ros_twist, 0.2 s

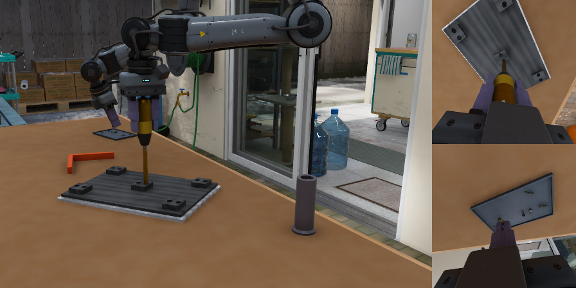R 262 -477 51, -37 -7 -93, 20 -98 0, 2. L 292 130 171, 0 0 -100, -100 -9 0, 35. Base. Camera 517 1144 400, -36 -90 -26, -93 37 1

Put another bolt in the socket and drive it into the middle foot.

right_twist: {linear: {x: -0.033, y: 0.147, z: 0.116}, angular: {x: 0.00, y: 0.00, z: 0.00}}
right_gripper: {position: 0.000}
left_twist: {linear: {x: -0.003, y: 0.003, z: -0.015}, angular: {x: 0.00, y: 0.00, z: 0.00}}
left_gripper: {position: 0.026}
cmd_vel: {linear: {x: 0.000, y: 0.000}, angular: {z: 0.00}}
